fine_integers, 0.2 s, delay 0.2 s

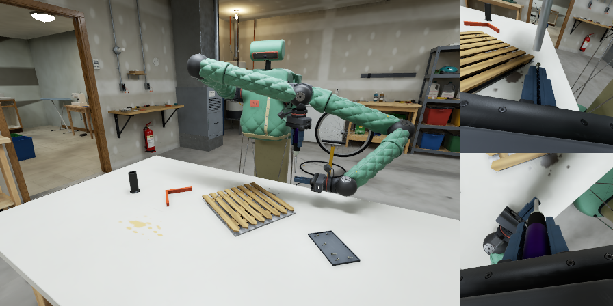R 535 332 270, 0 1 -100, -56 -83 -1, 30. L 526 347 92, -2 -100 -6, -100 2 -1, 2. Base. Camera 1536 539 539, -83 -46 -31, -48 88 0
53541,33201,26974,-29951,9147,85,2975,52645,34730,9157,12415,-12679,11719,197,0,0,0

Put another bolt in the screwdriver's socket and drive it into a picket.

53354,33290,26712,-29954,9147,80,1941,52683,34701,9138,12419,-12680,11710,313,1,-1,-6
